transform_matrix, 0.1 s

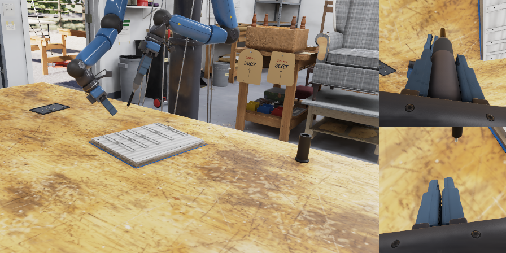R 397 0 808, -43 44 -79, 55 82 16, 8. L 311 81 980, 33 -19 -92, 60 80 5, 31. Base. Camera 1426 1058 1244, -79 -52 -32, -56 83 5
right matrix: -0.715 0.551 -0.430 0.397 0.366 0.819 0.442 0.000 0.596 0.158 -0.787 0.808; gripper: 0.008
left matrix: -0.728 0.602 0.329 0.311 0.571 0.798 -0.195 0.081 -0.379 0.046 -0.924 0.980; gripper: 0.031
base: 0.000 0.000 0.000

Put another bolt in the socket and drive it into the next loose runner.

right matrix: -0.844 0.396 -0.362 0.412 0.234 0.879 0.416 -0.043 0.483 0.266 -0.834 0.805; gripper: 0.009
left matrix: -0.791 0.542 0.285 0.313 0.516 0.840 -0.167 0.099 -0.330 0.015 -0.944 0.984; gripper: 0.000
